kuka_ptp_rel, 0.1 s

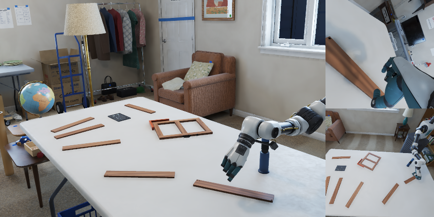R joints 47 36 56 27 -56 -31, 620 -601 57, 9 -37 -92, 99 9 6, 30, tips 16 16 107, 16 78 108, 6 44 74, -10 40 66, -22 39 60. Torso joints 259. Base. Camera 1713 -263 692, -83 -48 -29, -49 87 -4

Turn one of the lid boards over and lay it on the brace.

PTP_REL {A1 -0.34, A2 -0.37, A3 -1.01, A4 -0.02, A5 1.32, A6 -0.29}
GRIP(30.4)
